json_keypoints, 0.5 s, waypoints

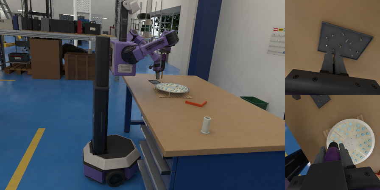R 433 41 283, 9 24 -97, 94 -35 0, 37. L 505 310 54, 17 2 -99, -14 99 0, 8. Base. Camera -311 -1701 523, 30 91 -29, 95 -29 8
{"right": {"points": [422.7, 11.7, 399.1, 406.5, 50.8, 283.2, 460.3, 30.7, 283.1]}, "left": {"points": [484.7, 307.6, 172.1, 503.3, 324.1, 53.9, 507.2, 296.5, 54.0]}, "base": [0.0, 0.0, 0.000]}

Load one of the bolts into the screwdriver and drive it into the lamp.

{"right": {"points": [422.4, 11.8, 400.1, 423.7, 44.4, 284.1, 442.5, 37.3, 284.1]}, "left": {"points": [484.0, 327.5, 172.5, 509.1, 323.5, 54.4, 489.3, 302.3, 54.4]}, "base": [0.0, 0.0, 0.001]}
